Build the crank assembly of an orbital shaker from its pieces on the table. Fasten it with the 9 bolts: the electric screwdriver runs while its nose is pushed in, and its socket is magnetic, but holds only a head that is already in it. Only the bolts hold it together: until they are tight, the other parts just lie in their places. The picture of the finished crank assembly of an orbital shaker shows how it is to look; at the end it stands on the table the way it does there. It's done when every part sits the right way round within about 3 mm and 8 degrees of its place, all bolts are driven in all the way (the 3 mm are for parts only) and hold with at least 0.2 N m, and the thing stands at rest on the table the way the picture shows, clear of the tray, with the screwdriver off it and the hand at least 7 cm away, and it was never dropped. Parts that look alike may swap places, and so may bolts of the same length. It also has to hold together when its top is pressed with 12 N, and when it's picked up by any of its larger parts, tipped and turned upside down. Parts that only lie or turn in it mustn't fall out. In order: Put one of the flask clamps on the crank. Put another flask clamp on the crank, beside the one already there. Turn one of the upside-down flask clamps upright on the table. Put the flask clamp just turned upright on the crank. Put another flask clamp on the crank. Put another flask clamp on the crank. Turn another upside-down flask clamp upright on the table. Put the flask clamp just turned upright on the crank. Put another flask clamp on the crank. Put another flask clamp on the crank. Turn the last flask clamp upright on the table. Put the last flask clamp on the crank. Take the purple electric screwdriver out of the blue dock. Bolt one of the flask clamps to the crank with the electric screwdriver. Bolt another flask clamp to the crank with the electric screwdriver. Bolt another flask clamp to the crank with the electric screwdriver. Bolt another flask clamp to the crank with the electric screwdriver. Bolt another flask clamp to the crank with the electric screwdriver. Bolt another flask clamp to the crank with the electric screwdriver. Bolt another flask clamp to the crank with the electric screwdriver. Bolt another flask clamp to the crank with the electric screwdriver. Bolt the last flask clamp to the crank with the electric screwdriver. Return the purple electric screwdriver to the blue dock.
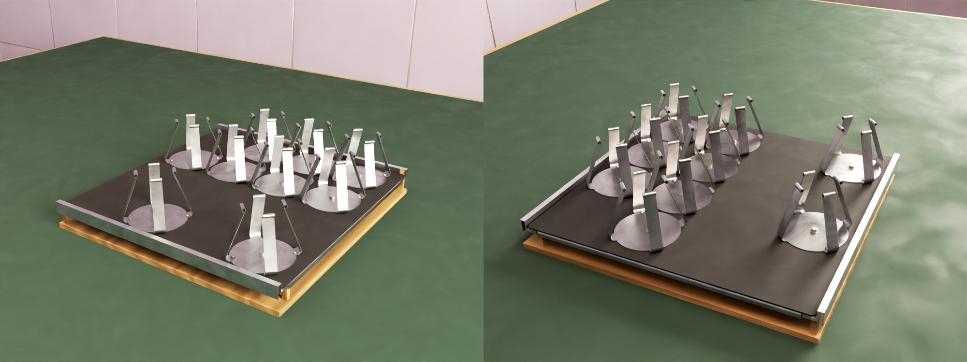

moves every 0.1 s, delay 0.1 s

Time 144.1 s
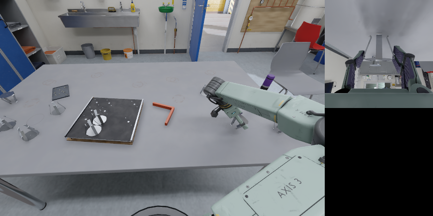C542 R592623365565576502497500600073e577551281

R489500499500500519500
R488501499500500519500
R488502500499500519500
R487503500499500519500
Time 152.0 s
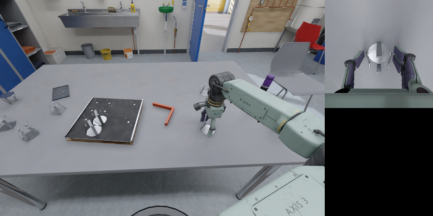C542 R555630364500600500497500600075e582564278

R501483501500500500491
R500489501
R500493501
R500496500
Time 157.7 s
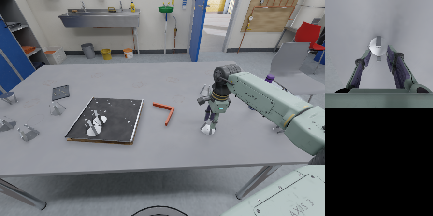C542 R557624364500600500497500600043e582561277

R500473500
R500462500
R496455501500503500500
R489453502500507500500
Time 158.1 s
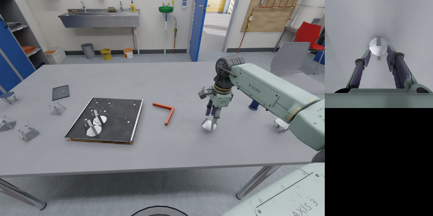C542 R557614364500600500497500600043e581556276

R481466502499513500500
R476480502499517500500
R474493502500518500500
R473498501500518500500e496500509
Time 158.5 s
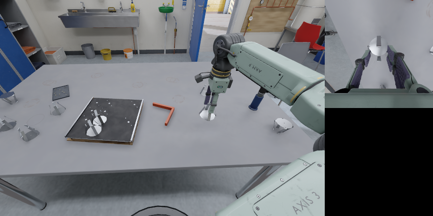C542 R550599365500600500515500599043e576547279

R472500501500519500500
R472500501500519501500
R473499502500519501500
R473500502500519500500e494501512
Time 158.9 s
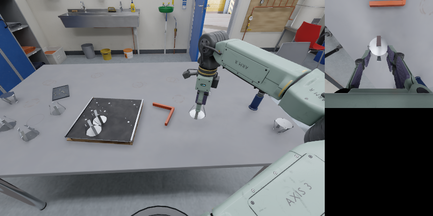C542 R538598365500600500542500591043e574546283

R473500502500519500500e496509515
R474500501500519500500
R474500501500519501500
R474500501500518500500e492500512
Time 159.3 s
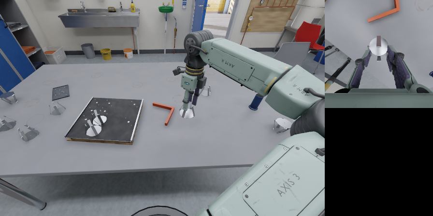C542 R527598366500600500566500575043e571546288

R474500501500518500500e494508515
R474500502500519500500
R473500502500519500500
R473500501500519500500
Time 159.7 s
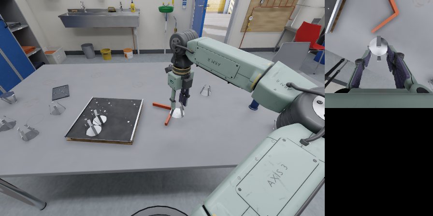C542 R515598367500600500584500554043e568546294

R473500501500519501500e491504514
R473500501500519501500e491510517
R473500502500519500500
R473499503500519500500
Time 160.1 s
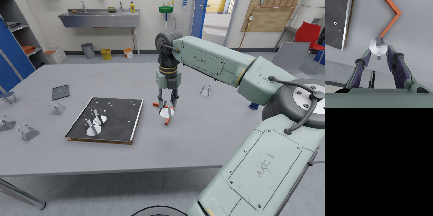C542 R504598367500600500596500529043e563546300

R473499502501519500500e485496514
R473500502500519500500e488507517
R474500502500519500500
R475500503500519500500e485500513
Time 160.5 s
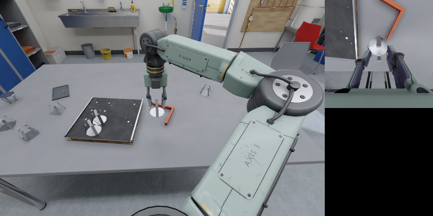C542 R492598368500600500600500501043e557546307

R474500502501519500500
R472500502500519500500
R473499502500518501500e484502515
R473499501500519501500e484508516
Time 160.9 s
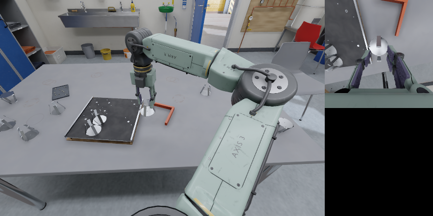C542 R481597369501600500596499473043e550544312

R473500501501519500500
R474500502500519500500
R474499502500519500500
R474501502500518500500
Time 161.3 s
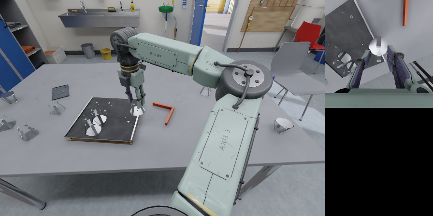C542 R469597370500600500585500447043e543545318

R475507502501517500500e483509514
R477515502500516500500e486519516
R484525502500511501500
R492532501
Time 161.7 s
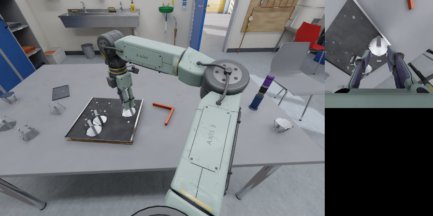C542 R459601371501600500568499427043e535548323

R498528500
R500520499500500500500
R500510499
R500505499
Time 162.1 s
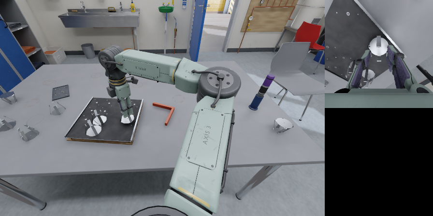C542 R457612371500600500565500424043e534553325

R501503500
hold
R500500500
hold
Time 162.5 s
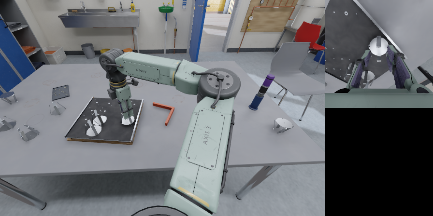C542 R457614371500600500565500424043e535554325

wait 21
R500501500
R501504499500501500500
R502506498
R501505499
R500504500
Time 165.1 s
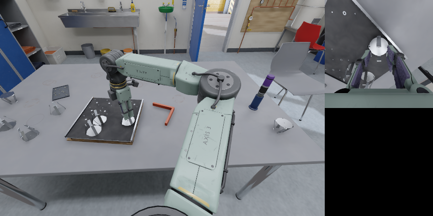C542 R457615371500600500564500423043e535555325

R500503500
R500502500
R501502500
hold
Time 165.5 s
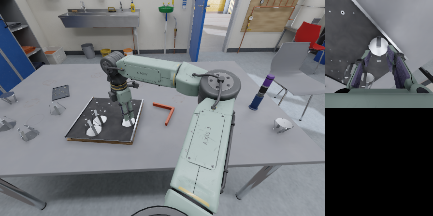C542 R457617371500600500564500423043e535555326

hold
R500501500
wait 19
R500501500499501500514
R500501500499501500513
R500501500500500500500
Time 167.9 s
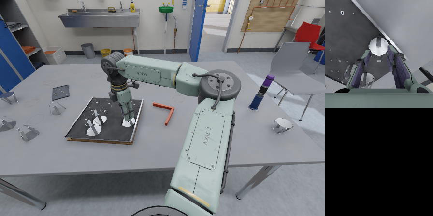C542 R457617371500600500564500423043e535555326

hold
hold
hold
hold
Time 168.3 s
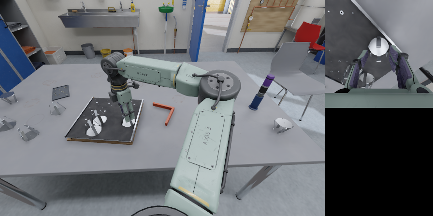C542 R457617371500600500564500423056e535555326

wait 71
R500498501
R500492501
R500484500
R500473499
R500468500
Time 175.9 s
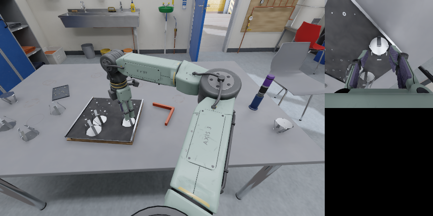C542 R457614371500600500564500423056e535554325

R500472500
R500483500
R500492500
hold
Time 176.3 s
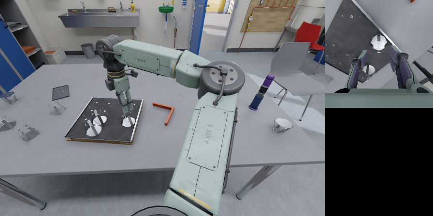C542 R457603371500600500564500423056e534549324

hold
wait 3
B502503500
B504507500
B506511500
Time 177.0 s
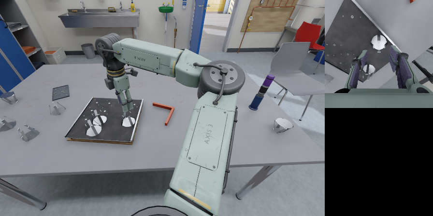C542 R457602371500600500564500423056e534548324

B509515500
B511518500
B513521500
B515525500
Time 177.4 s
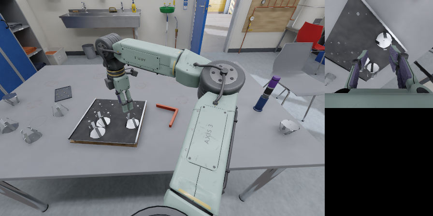C542 R457602371500600500564500423056e534548324

B517529500
B519531500
B520534500
B522536500
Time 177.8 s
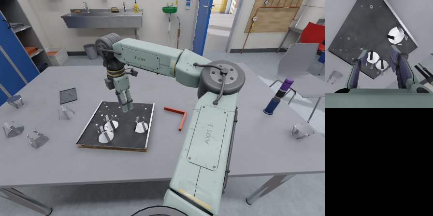C542 R457602371500600500564500423056e534548324

B523539500
B524541500
B525543500
B526543500
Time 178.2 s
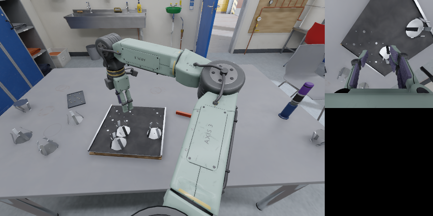C542 R457602371500600500564500423056e534548324

B527544500
B527545500
B527545500
B527545500
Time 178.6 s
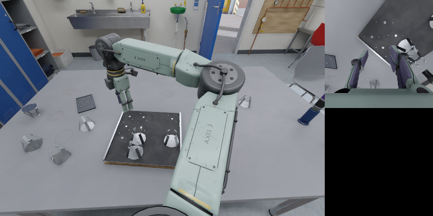C542 R457602371500600500564500423056e534548324

B527545500
B526544500
B525542500
B525541500
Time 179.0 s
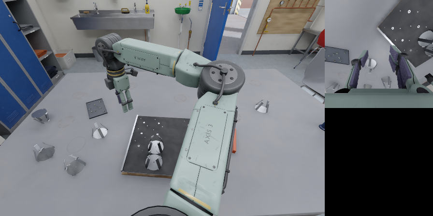C542 R457602371500600500564500423056e534548324

B524540500
B522537500
B520534500
B519531500
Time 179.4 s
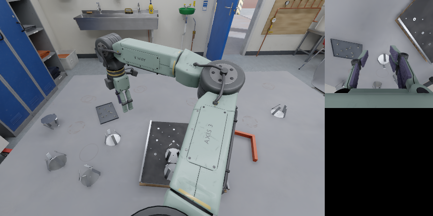C542 R457602371500600500564500423056e534548324

B517529500
B516527500
B514523500
B511518500
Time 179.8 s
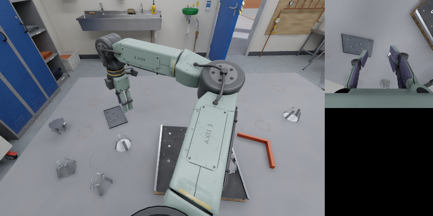C542 R457602371500600500564500423056e534548324

B509515500
B507511500
B505508500
hold
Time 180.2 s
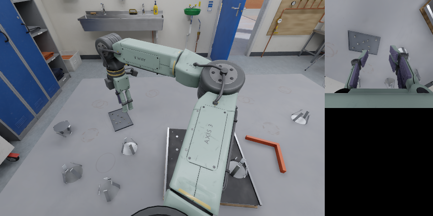C542 R457602371500600500564500423056e534548324

hold
hold
hold
hold
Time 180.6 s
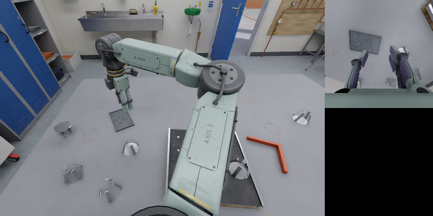C542 R457602371500600500564500423056e534548324

hold
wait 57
R500500499500499500500
R500501497500496500500
R501501494500492500500
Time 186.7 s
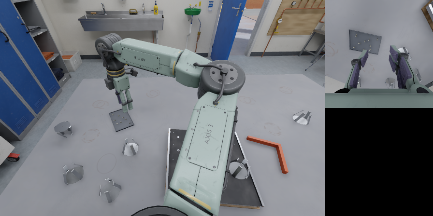C542 R457602370500600500565500424056e534548324

R502501490500487500504
R502502488500484500500
R502502486500482500500
R502502485500481500497
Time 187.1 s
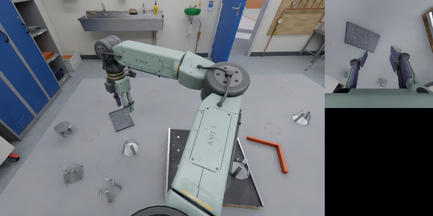C542 R458603366500600500579500438060e536549323

R503501485500481500500
R503502485499481500500
R503502485499481500500
R503503485500481500500
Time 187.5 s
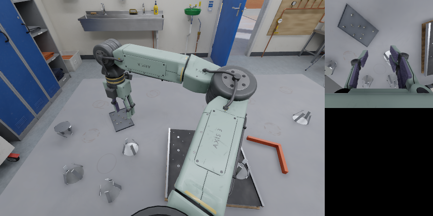C542 R459603360500600500593500463057e540551322

R503503485500481500500
R503502486500481500500
R503502487500481500503
R503503486500481500500
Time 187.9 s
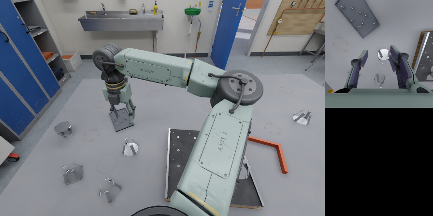C542 R460604353500600501600500491057e544553320

R503503485499481500500
R503502485499481500500
R503502485500481500500e506509499
R503502485500481500500
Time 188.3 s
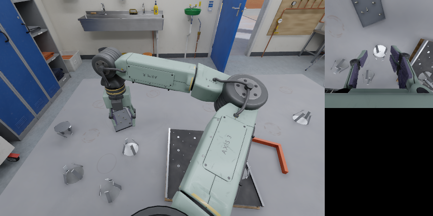C542 R461606347500600500598500519060e547555319

R502502486500481500500
R502502486500481500504
R501503486499481499500
R502509487499483499500
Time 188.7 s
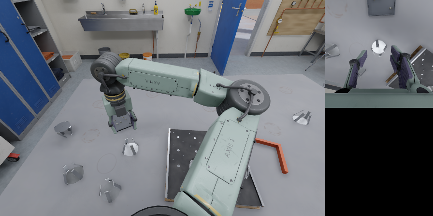C542 R462607341500600501588500547064e549558319

R502517489500485500500
R502521492500490500500
R501520496500495500500
R500513499
